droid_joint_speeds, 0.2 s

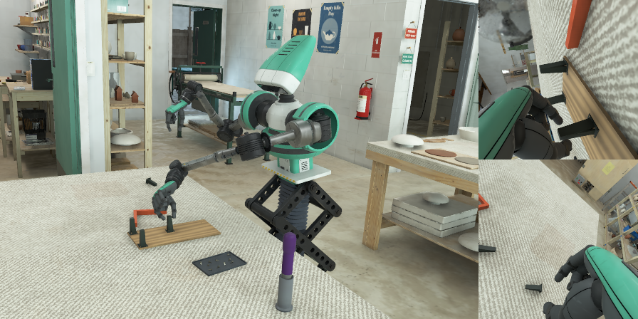R joints 8 57 36 128 66 -102 16, 401 -400 284, 0 0 -100, 100 0 0, 19, tips 15 23 125, 15 71 126, 6 43 74, -10 40 66, -21 39 60. L joints 88 -1 -113 56 37 -92 52, 620 104 63, -2 82 -58, -100 -2 1, 13, tips 15 -27 125, 16 -66 126, 6 -43 74, -10 -40 66, -21 -39 60. Torso joints 229. Base. Camera 1165 1543 686, -49 -84 -25, -87 49 5

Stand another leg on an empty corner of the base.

[0.00, 0.00, 0.00, 0.00, 0.00, 0.00, 0.00, 0.80, 0.000, 0.000, 0.000, 0.000, 0.000, 0.000, 0.000, 0.000, 0.000, 0.000, 0.000, 0.000, 0.000, 0.000, 0.000, 0.08, -0.03, 0.06, 0.04, 0.03, -0.09, -0.06, 0.84, -0.001, 0.014, 0.000, -0.002, -0.008, 0.000, 0.000, 0.000, 0.000, 0.000, 0.000, 0.000, 0.000, 0.000, 0.000, 0.000, 0.000, 0.000, 0.00]
